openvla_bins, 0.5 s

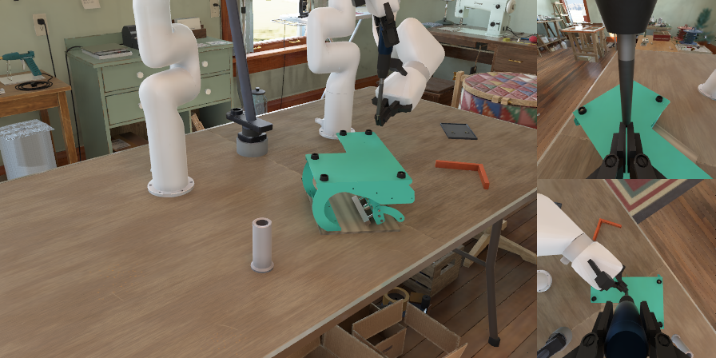R 268 -329 1126, 34 83 44, 8 43 -90, 34. L 283 -157 1231, -58 69 -44, -76 -28 58, 2. Camera 616, 0 -90 -43

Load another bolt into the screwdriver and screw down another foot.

128 128 128 128 143 135 56 127 127 127 128 128 128 0
